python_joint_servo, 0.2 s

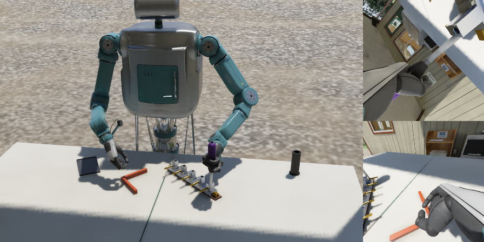R joints 11 15 -19 96 40 -60 29, 439 -82 837, -19 62 -76, 98 6 -19, 2, tips 18 35 107, 18 59 108, 7 43 74. L joints 15 40 -42 87 -88 -38 46, 564 340 934, 80 59 2, -59 80 -13, 0, tips 35 -64 103, 20 -37 68, 5 -37 67. Torso joints 379. Base. Camera 2022 437 1841, -89 -15 -43, -16 99 -2
right.servo_j([0.191, 0.266, -0.340, 1.674, 0.699, -1.041, 0.506])
right.gripper.move(0.002)
right.move_thumb(0.018, 0.035, 0.107)
right.move_index(0.018, 0.059, 0.108)
right.move_middle(0.007, 0.043, 0.074)
left.servo_j([0.265, 0.704, -0.732, 1.513, -1.532, -0.661, 0.798])
left.gripper.move(0.000)
left.move_thumb(0.035, -0.064, 0.103)
left.move_index(0.020, -0.037, 0.068)
left.move_middle(0.005, -0.037, 0.067)
torso.move(0.379)
base.move(0.000, 0.000, 0.000)

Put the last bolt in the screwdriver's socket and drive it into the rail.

right.servo_j([0.193, 0.265, -0.341, 1.673, 0.698, -1.042, 0.507])
right.move_index(0.018, 0.060, 0.108)
left.servo_j([0.268, 0.698, -0.744, 1.493, -1.564, -0.672, 0.819])
left.move_thumb(0.034, -0.066, 0.102)
left.move_index(0.022, -0.045, 0.058)
left.move_middle(0.006, -0.047, 0.056)
